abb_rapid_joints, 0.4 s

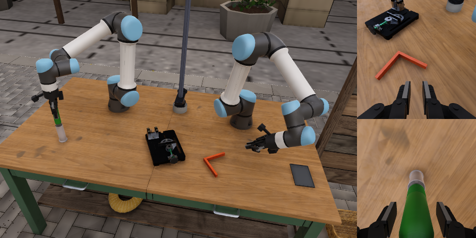R joints -43 -6 119 115 90 -163, 461 -610 198, 2 -3 -100, -86 -50 0, 57. L joints -35 13 103 69 67 20, 481 434 178, -33 -71 -62, -90 43 0, 17. Camera 1505 226 1048, -79 -12 -60, -18 98 3
T_ROB_R: MoveAbsJ [-42.7,-6.2,118.9,114.8,90.5,-162.9], vmax, fine, tool0;
T_ROB_R: g_MoveTo 56.5;
T_ROB_L: MoveAbsJ [-34.8,13.3,103.2,69.3,67.2,19.7], vmax, fine, tool0;
T_ROB_L: g_MoveTo 17.0;

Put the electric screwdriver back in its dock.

T_ROB_R: MoveAbsJ [-42.7,-7.7,116.5,110.9,90.5,-162.9], vmax, fine, tool0;
